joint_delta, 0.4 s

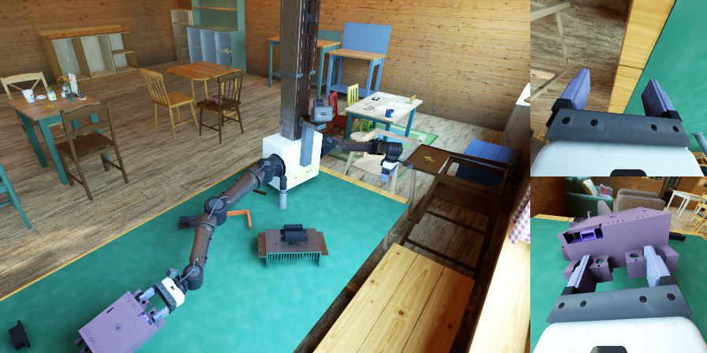R joints 71 79 -82 38 -2 -42 -96, 371 -1007 109, 11 -99 -3, -94 -11 31, 72. L joints 56 68 -36 123 92 -115 60, 399 369 90, 0 0 -100, 18 -98 0, 82. Torso joints 92. Base. Camera 1114 -1142 1024, -65 55 -53, 64 77 0

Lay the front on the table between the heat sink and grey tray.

R496487500428476581524489 L500500500501500500501500 B500500500
